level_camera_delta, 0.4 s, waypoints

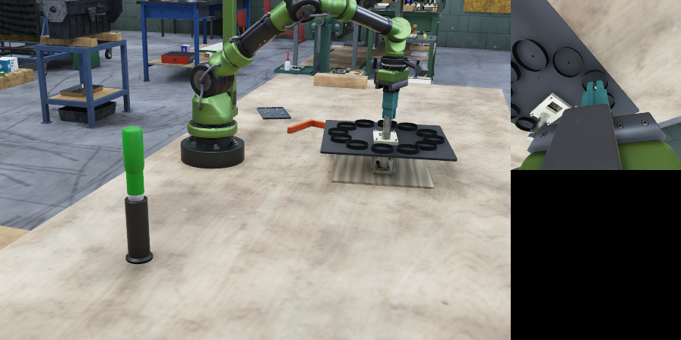R 365 387 1568, 0 100 0, 63 0 78, 5. Camera 504, 0 33 94, 100 -1 0

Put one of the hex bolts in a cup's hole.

R499503500500500500495
